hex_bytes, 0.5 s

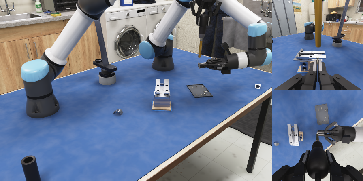R 292 195 1100, 0 100 0, 100 0 -6, 35. L 315 404 1100, -99 15 5, 5 0 100, 2. Camera 592, -1 44 90, 100 1 0

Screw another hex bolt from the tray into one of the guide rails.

7F27F48A97E4801801B568008017FF801800800FFF
